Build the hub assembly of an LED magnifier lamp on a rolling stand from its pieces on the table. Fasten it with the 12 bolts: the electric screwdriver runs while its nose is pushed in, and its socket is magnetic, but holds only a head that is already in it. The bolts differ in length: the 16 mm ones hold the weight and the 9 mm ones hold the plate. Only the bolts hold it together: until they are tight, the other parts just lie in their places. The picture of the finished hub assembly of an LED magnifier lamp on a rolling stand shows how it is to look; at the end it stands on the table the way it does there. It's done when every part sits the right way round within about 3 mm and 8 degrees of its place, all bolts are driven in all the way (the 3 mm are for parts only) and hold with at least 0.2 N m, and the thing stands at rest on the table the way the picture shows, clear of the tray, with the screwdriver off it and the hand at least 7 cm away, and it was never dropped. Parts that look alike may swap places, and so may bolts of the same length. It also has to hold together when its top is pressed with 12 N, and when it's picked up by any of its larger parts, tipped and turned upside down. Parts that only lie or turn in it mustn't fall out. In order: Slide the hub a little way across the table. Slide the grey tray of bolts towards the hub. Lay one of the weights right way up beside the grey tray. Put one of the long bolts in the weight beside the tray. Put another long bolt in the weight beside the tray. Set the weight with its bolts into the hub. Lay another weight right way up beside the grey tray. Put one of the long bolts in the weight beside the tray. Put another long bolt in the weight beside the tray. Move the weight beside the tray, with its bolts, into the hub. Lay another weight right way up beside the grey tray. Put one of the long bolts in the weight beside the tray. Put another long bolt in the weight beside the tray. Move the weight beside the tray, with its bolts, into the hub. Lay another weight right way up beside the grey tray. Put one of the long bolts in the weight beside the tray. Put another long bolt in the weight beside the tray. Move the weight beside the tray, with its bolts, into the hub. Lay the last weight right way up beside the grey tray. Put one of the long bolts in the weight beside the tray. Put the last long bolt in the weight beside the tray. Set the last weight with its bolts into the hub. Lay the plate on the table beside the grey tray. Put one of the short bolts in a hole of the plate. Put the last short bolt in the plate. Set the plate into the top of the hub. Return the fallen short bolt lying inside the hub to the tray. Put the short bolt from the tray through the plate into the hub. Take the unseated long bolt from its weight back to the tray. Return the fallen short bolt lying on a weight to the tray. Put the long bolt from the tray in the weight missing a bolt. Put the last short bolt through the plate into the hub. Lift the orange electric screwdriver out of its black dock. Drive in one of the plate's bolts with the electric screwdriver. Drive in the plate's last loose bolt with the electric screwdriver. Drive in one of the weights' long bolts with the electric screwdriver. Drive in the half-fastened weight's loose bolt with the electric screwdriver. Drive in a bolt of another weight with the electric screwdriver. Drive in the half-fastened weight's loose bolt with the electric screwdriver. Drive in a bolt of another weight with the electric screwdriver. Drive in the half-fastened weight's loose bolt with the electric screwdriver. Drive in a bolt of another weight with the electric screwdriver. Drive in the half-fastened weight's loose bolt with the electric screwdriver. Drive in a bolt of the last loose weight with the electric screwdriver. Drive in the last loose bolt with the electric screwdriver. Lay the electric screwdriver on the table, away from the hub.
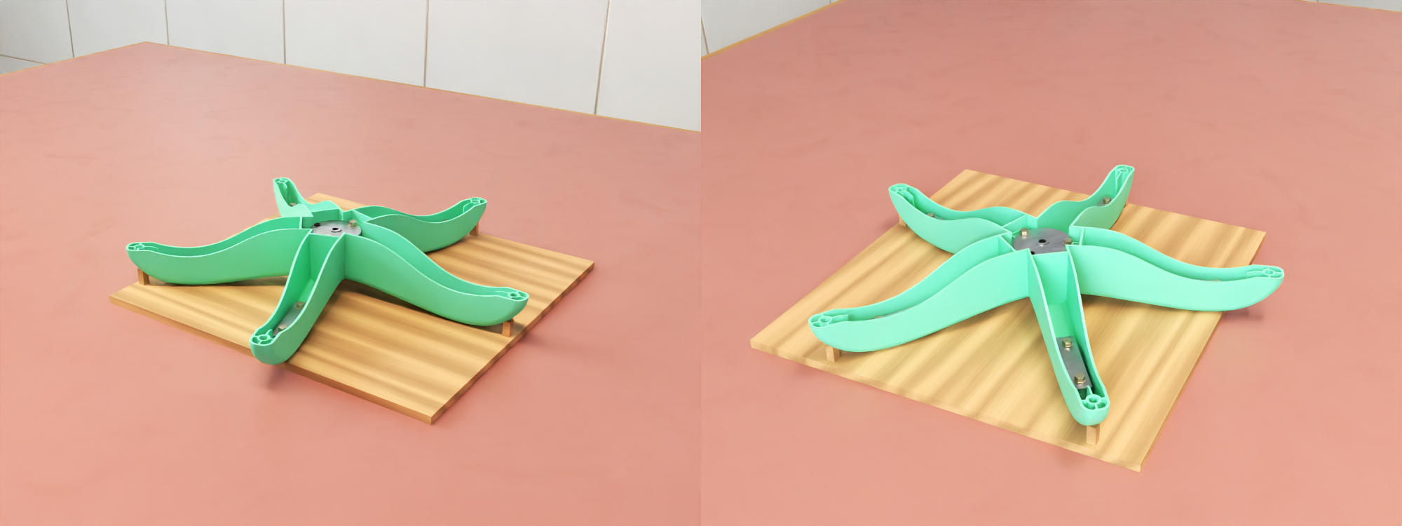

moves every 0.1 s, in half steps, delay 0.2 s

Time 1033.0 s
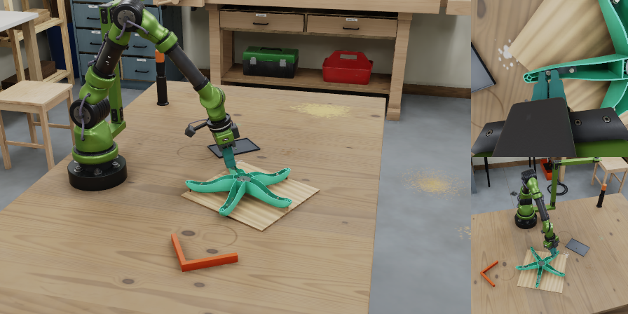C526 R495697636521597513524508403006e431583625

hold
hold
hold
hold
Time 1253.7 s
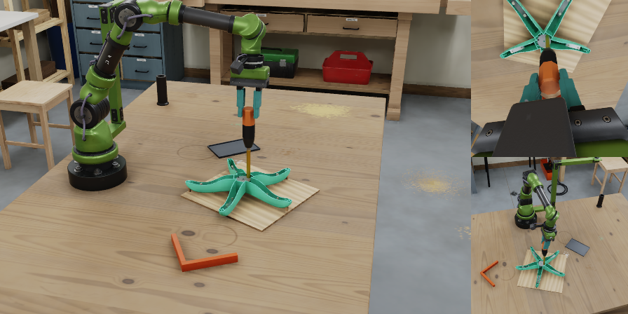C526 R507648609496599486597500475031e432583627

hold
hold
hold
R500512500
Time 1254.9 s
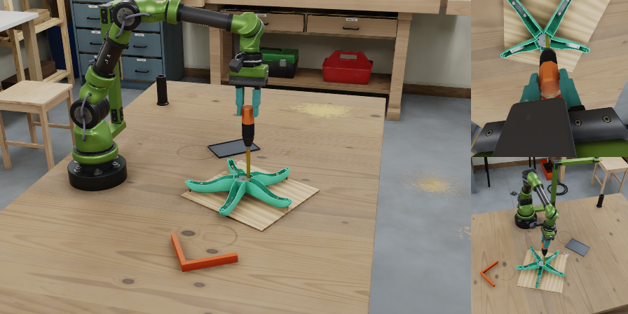C526 R505647609500599485597496476031e426580628

R459506511492500476500
R459508511492500476500
R459512511492500476500
R460514509492500476500
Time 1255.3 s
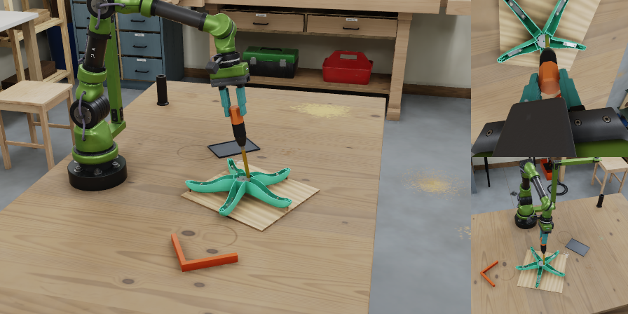C526 R498648611517597481595479476031e412576632

R464514510493500478500
R468514508493500481500
R479508506496500488500
R492502502
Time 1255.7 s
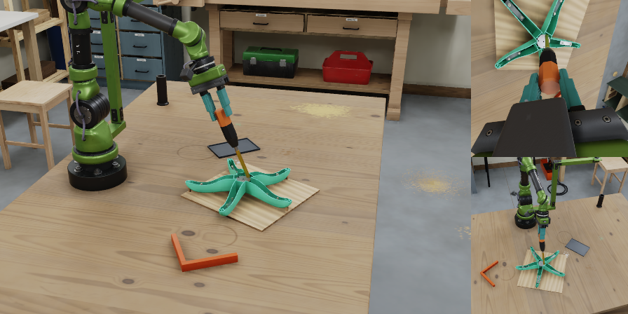C526 R488651614537589476588457478031e392574638

R494494501
R494490501500500500500
hold
R500494500
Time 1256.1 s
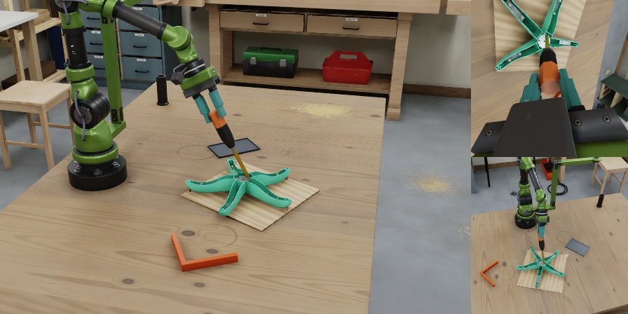C526 R486651614540588475586454478031e390574638

hold
R500498500
hold
hold
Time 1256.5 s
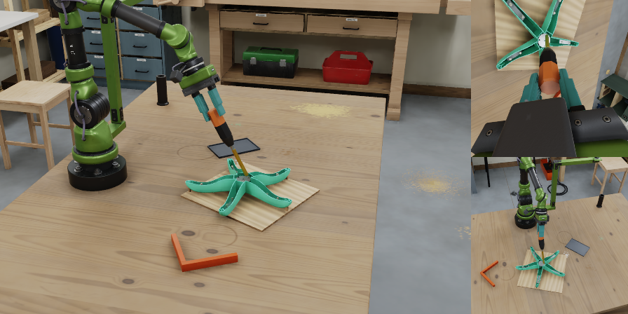C526 R486650614541588475586454478031e389574639

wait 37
R500492500
R502470501
R512452501503500502500
R542460495512498511500
R570478492521496519500
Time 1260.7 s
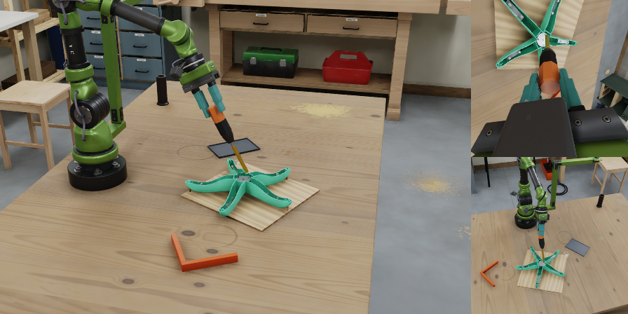C526 R486646615540588475586454478031e388574639

R585496492526496522500
R582510492525496519500
R567522494522496514500
R547526495513498509500
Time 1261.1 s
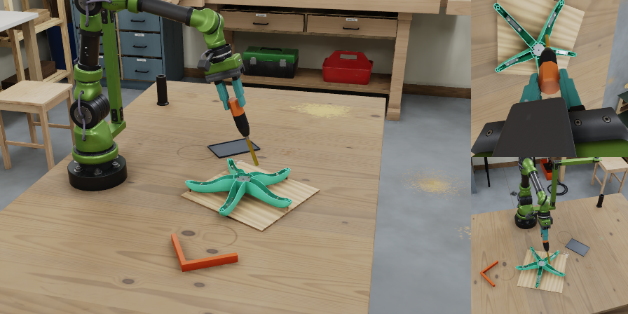C526 R503644613524597494593475474031e413576631

R524516497507498504500
hold
hold
hold
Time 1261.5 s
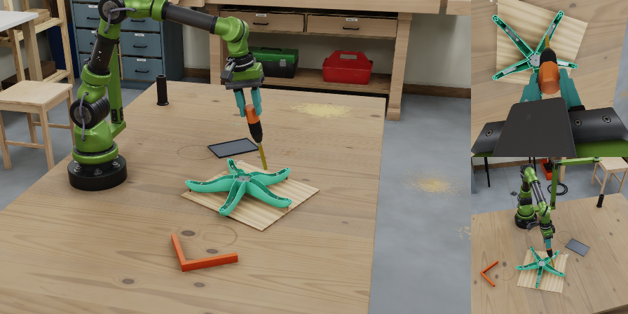C526 R509648612519598501595481474031e423579628

hold
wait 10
R497504493501502498500
R496512485
R497516483
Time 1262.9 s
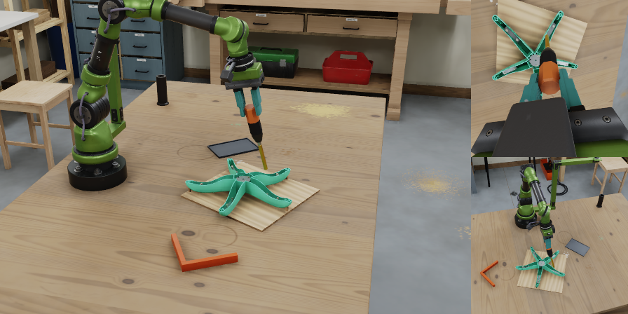C526 R509648612520598501595481474031e422579628

R500518493
R502516501
R502510504
R503504502
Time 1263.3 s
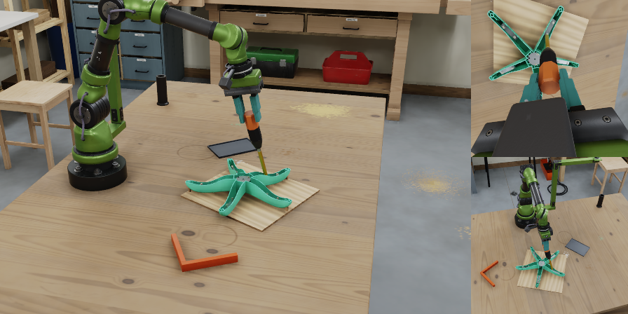C526 R509652610520598501594481473031e423579627

R503502502
R505500503
R505498503
R512496508497500505500
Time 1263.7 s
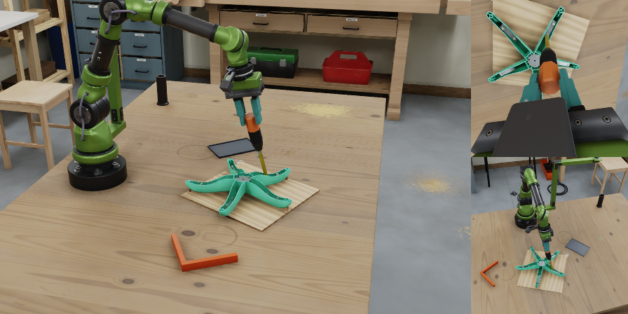C526 R510653611520598501594481473031e424580627

R522494514492500512500
R529492517489500517500
R531492518488500518500
R533494519488500518500
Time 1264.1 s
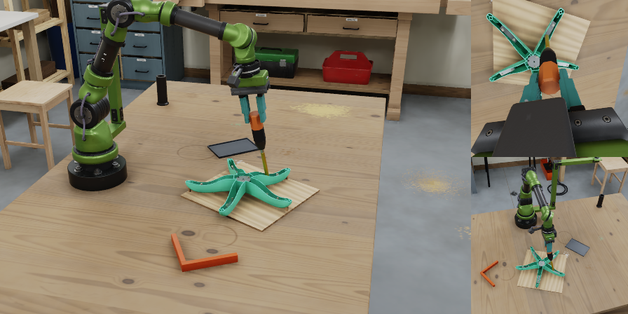C526 R513652613514599497596486474031e428581627

R533498519489500517500
R529498517490500515500
R523498513491500513500
R512500508
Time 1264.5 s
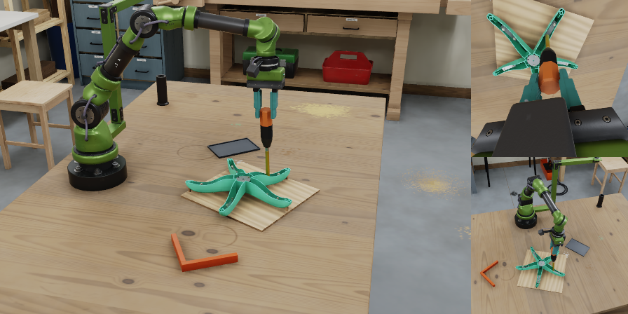C526 R520652617500599488597497475031e441588630

R502498501500500500500
R495498497502500497500
R492496494503500495500
hold
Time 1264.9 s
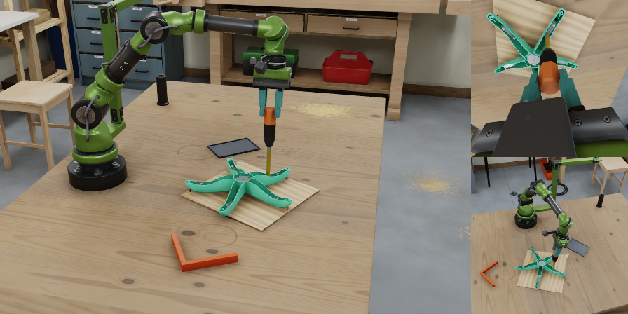C526 R522651618496599485597501475031e447593631

hold
R499500502
R500502500
R500502500
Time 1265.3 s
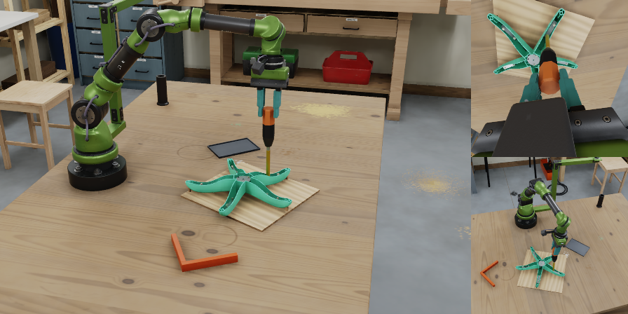C526 R521651618497599486597499475031e445591631

hold
hold
hold
hold
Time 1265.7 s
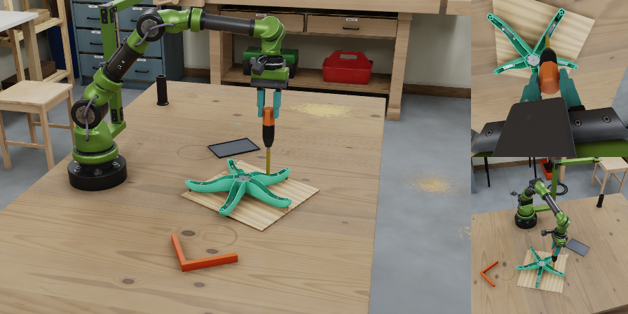C526 R521652618497599486597499475031e445591631

hold
hold
R503500499
hold
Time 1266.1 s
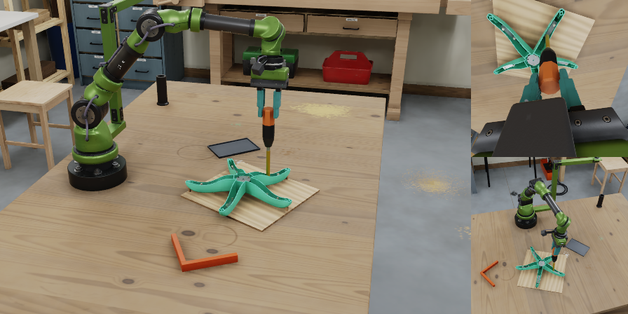C526 R521652618497599486597499475031e445591631

R501500503
R498500503
R496500502
R496500499
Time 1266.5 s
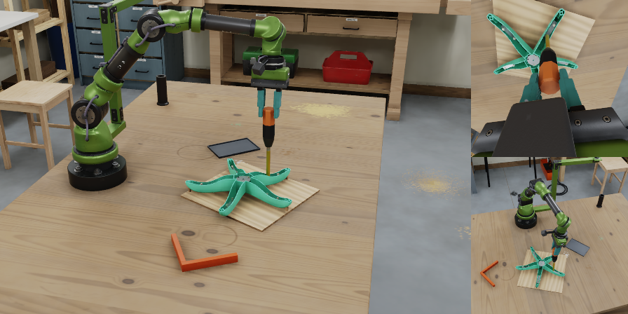C526 R521652618497599486597499475031e445591631

R498500496
R501500496
R503500495
R506500499
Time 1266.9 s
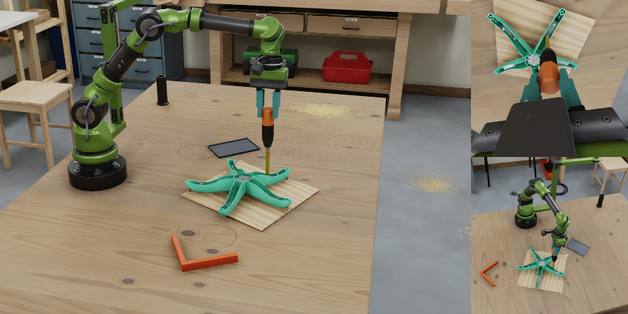C526 R521652617497599487597499475031e444591630

R506500502
R503500507
R498500506
R495500504
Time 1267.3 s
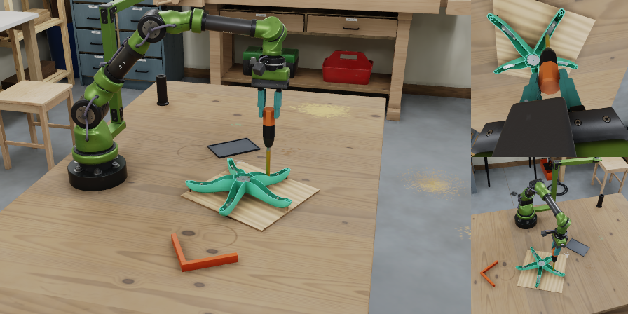C526 R521652618497599486597500475031e445592631

R494500498
hold
R501500498
R504500498
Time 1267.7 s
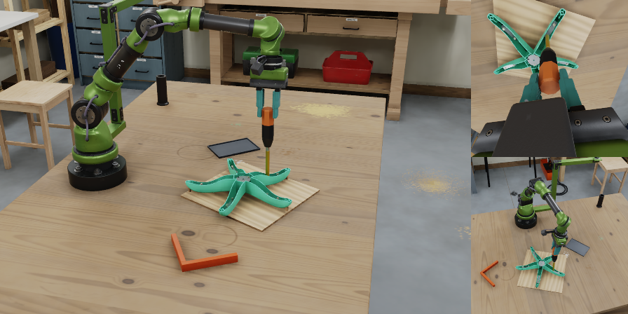C526 R520652618498599486597499475031e444591631

hold
hold
hold
hold
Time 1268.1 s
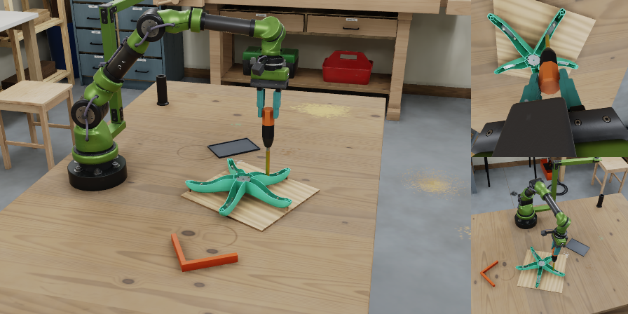C526 R521652618497599486597500475031e445591631

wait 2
R500502500
R500504500
R500508500
R500510500
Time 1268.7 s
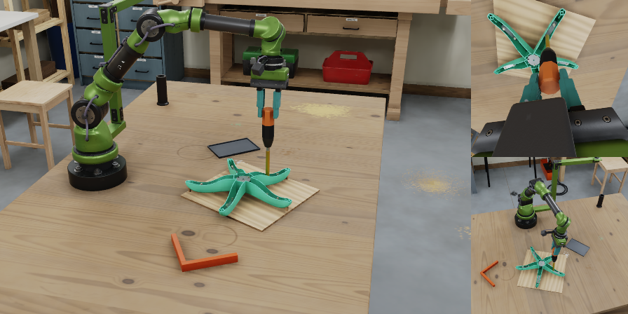C526 R521652618497599486597499475031e445591631

R502510501
R502510501
R500510500
hold
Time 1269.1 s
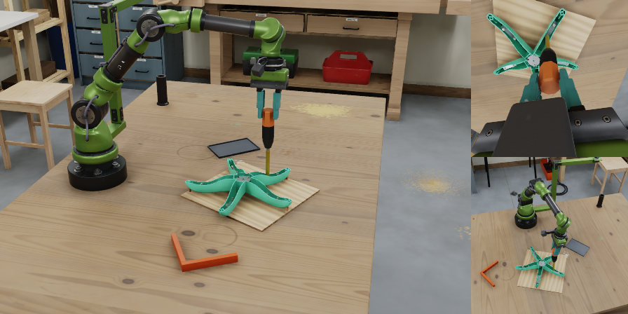C526 R521652618497599486597500475031e445591631

hold
hold
hold
hold
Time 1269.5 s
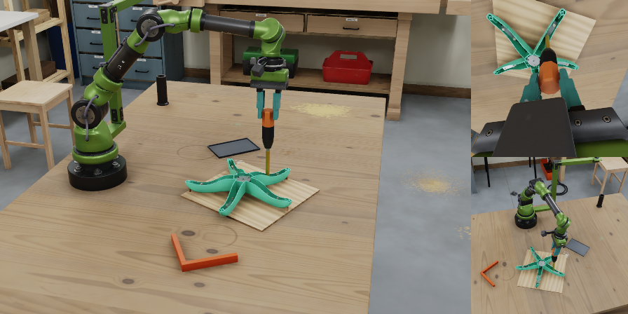C526 R521653618497599486597499475031e445591631

R500510500
hold
hold
hold
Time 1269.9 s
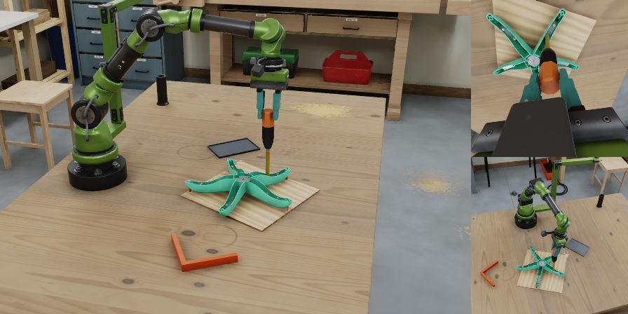C526 R521653618497599486597499475031e445591631

hold
hold
R501510498
hold
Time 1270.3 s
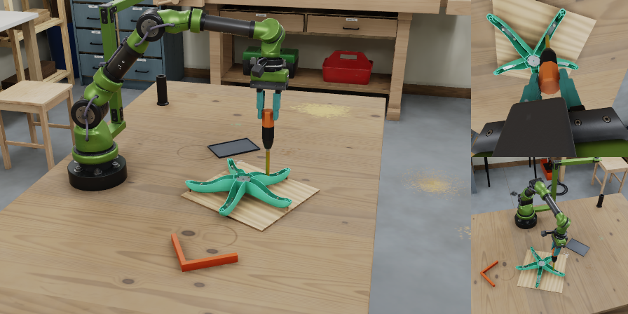C526 R521653618497599486597499475031e445591631

hold
hold
hold
R500510500
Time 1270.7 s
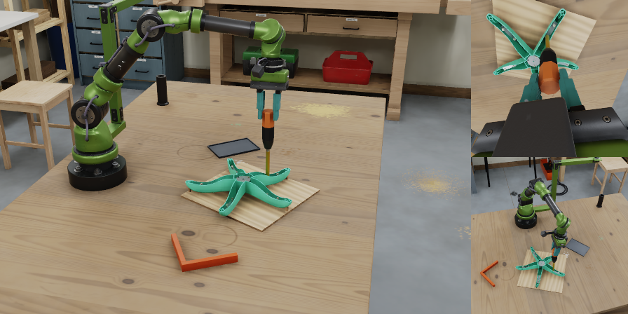C526 R521653618497599487597500475031e445591631

hold
hold
hold
hold
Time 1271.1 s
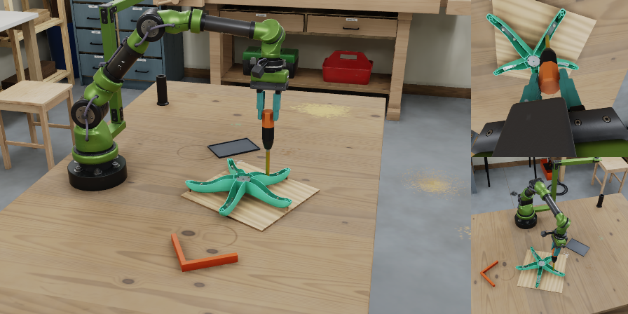C526 R521653618497599486597499475031e445591631

hold
R500510500
hold
hold
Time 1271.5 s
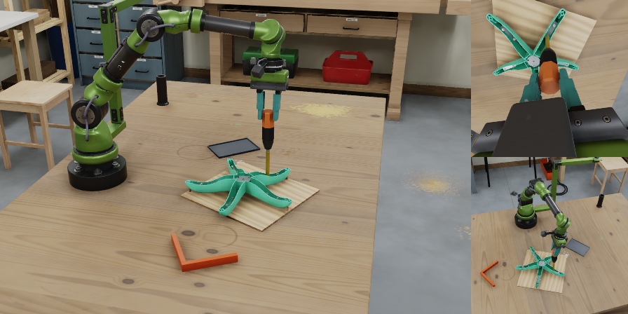C526 R521653618497599486597499475031e445591631

hold
hold
R500510500
hold
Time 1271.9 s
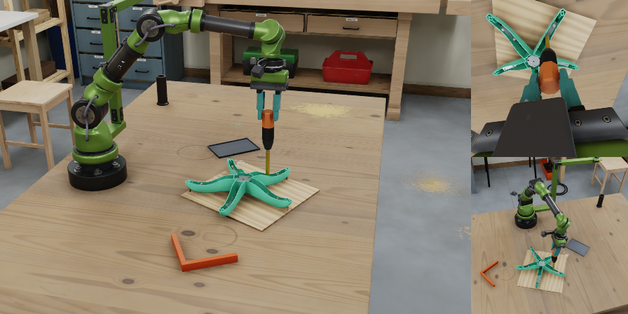C526 R521653618497599486597499475031e445591631

hold
hold
R500510500
hold
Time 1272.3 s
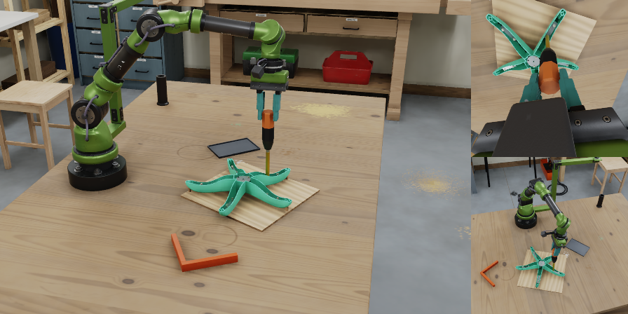C526 R521654618497599486597499475031e445591631

hold
hold
R500510500
hold
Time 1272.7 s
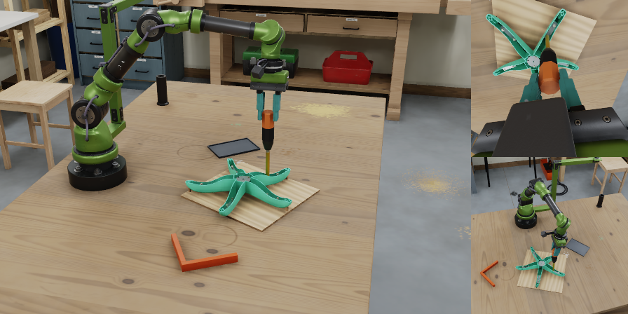C526 R521654618497599486597499475031e445591631

hold
hold
R500510500
hold
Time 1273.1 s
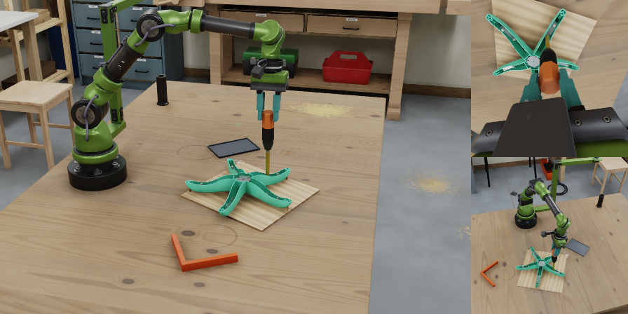C526 R521654618497599486597499475031e445591631

hold
R500510500
hold
hold
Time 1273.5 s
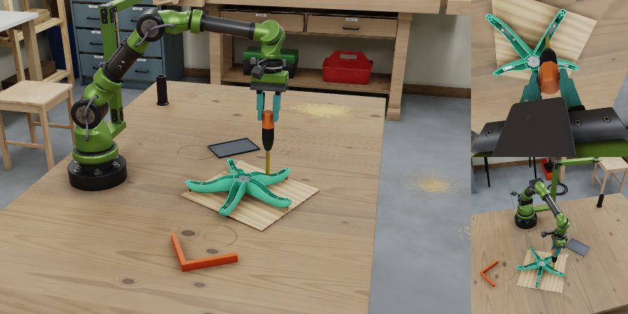C526 R521654618497599486597499475031e445591631

hold
R501510498
hold
R500510500
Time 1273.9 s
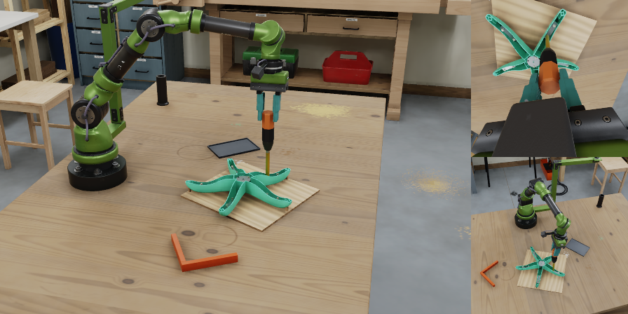C526 R521654618497599486597499475031e445591631

R500512500
hold
hold
hold
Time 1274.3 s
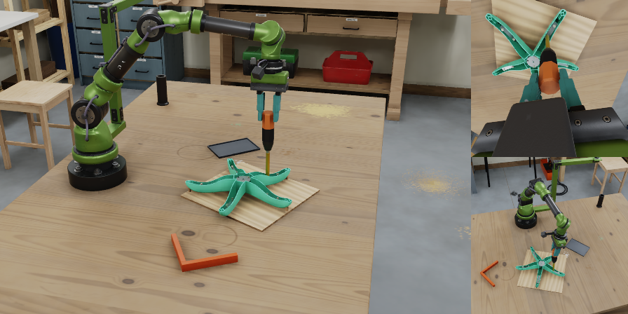C526 R521654618497599486597499476031e445591631

hold
hold
Re499502490
hold
R500504500
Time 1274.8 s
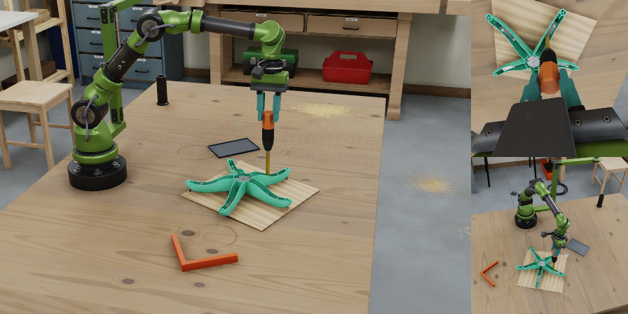C526 R521654618497599486597499475031e445591630

R500498500
R500496500
R498498499501500498500
R490500493504500493500
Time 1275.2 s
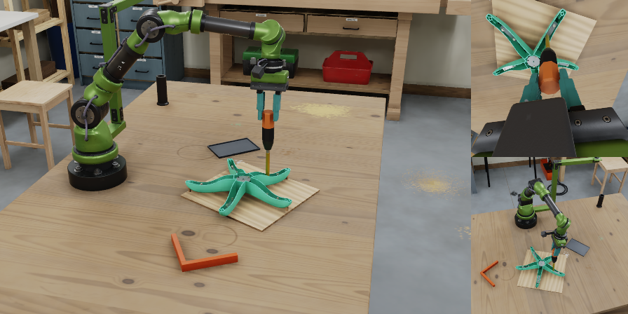C526 R521653618497599486597499475031e445591629

R479500488507500486500
R471502483511500481500
R466504479513500480500
R464506478514500478500
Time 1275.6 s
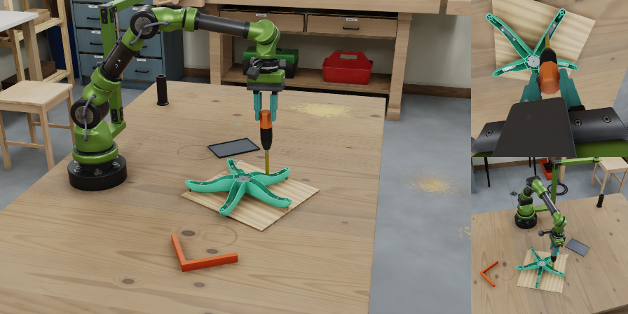C526 R518653616503599490597495475031e439588628

R464508478513500477500
R464512478513500477500
R466512479513500480500
R467514481512500482500
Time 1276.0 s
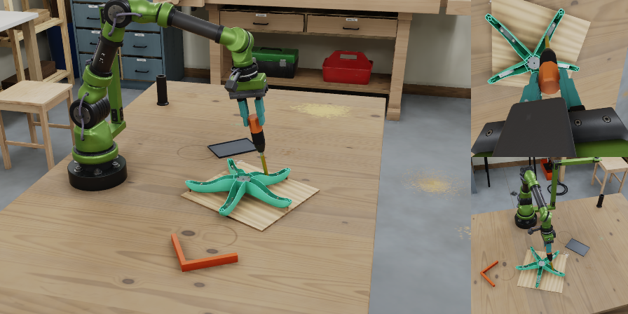C526 R510655611523597502594479474031e421579626

R472514484509500482500
R483508489505500489500
R492500494
R496494495500502500500
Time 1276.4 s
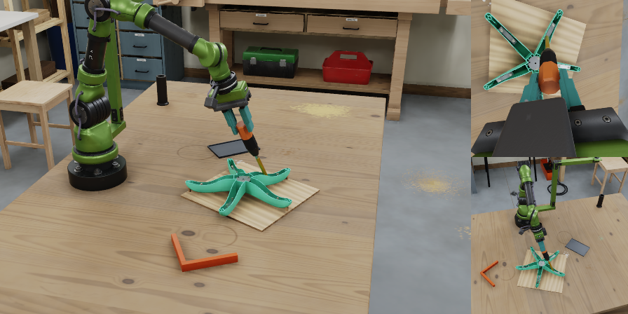C526 R503658607537592511590468471031e414577626

R496490495
hold
hold
hold
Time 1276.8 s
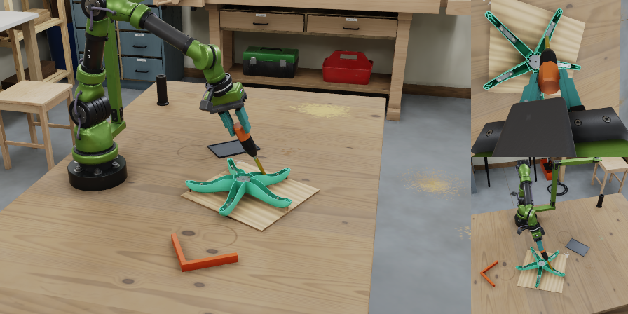C526 R502657606537592511590468470031e413576626

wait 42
R500494500
R500476500
R505460503500500500500
R521460516496500507500
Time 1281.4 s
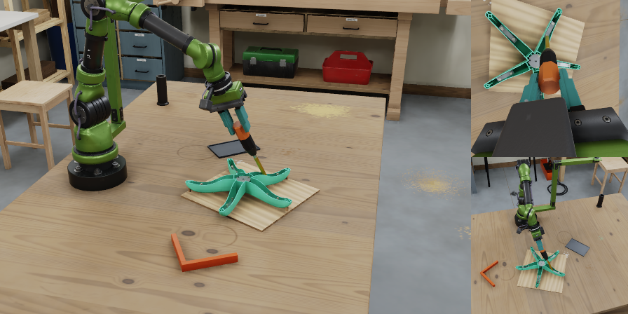C526 R502655606537592511590468470031e412576627

R539470531492500512500
R551480539490500515500
R553488540491500518500
R546492536491500513500
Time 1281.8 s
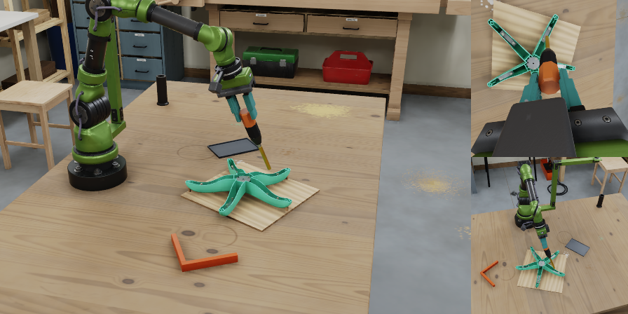C526 R508649610530595507592473472031e415577627

R534494525494500508500
R517496511498500503500
hold
hold
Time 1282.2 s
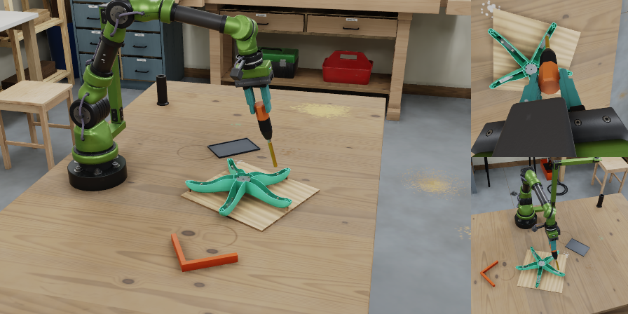C526 R517647617521598501594480473031e428581626

hold
R500498500
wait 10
R501504496
R501514488503498499500
R500520486
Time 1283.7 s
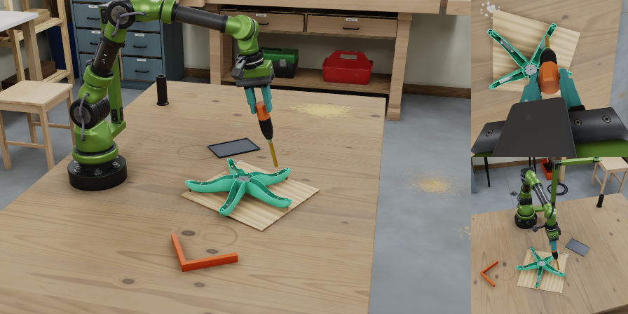C526 R517647617521598501594480473031e428581626

R502520494
R503516499
R501510503
R502504501
